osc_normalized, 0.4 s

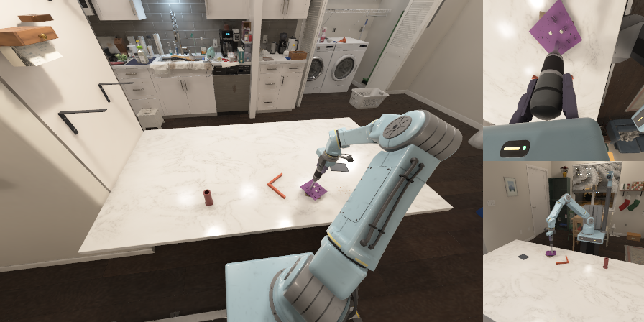R 515 -293 967, -1 0 -100, -100 -3 1, 38. Base. Camera 20 176 1570, 71 -8 -70, -12 -99 0

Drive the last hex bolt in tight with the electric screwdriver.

[0.000, -0.003, -0.005, 0.000, 0.000, 0.000, 0.23, 0.000, 0.000, 0.000]
